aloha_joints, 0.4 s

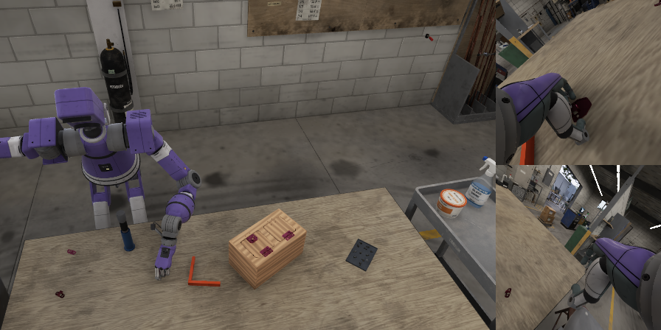R joints 92 95 -48 110 107 -48 -11, 491 -370 362, 31 15 -94, 85 40 34, 30, tips 16 16 107, 16 78 108, 6 43 75, -10 40 66. L joints 38 36 -19 104 39 -63 3, 499 203 -3, -2 -5 -100, -93 38 0, 30, tips 16 -16 107, 16 -78 107, 6 -43 74, -10 -40 66. Torso joints 410. Base. Camera 1480 288 1386, -74 20 -64, 24 97 3
[0.664, 0.627, -0.334, 1.820, 0.686, -1.103, 0.050, 0.31, 0.016, -0.016, 0.107, 0.016, -0.078, 0.107, 0.006, -0.043, 0.074, -0.010, -0.040, 0.066, 1.609, 1.657, -0.835, 1.912, 1.875, -0.845, -0.193, 0.31, 0.016, 0.016, 0.107, 0.016, 0.078, 0.108, 0.006, 0.043, 0.075, -0.010, 0.040, 0.066, 0.410, 0.000, 0.000, 0.000]

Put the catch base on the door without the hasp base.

[0.662, 0.626, -0.333, 1.819, 0.685, -1.099, 0.049, 0.20, 0.017, -0.023, 0.106, 0.017, -0.069, 0.108, 0.006, -0.044, 0.074, -0.010, -0.041, 0.066, 1.609, 1.657, -0.835, 1.911, 1.875, -0.846, -0.192, 0.31, 0.016, 0.016, 0.107, 0.016, 0.078, 0.108, 0.006, 0.043, 0.075, -0.010, 0.040, 0.066, 0.410, 0.000, 0.000, 0.000]
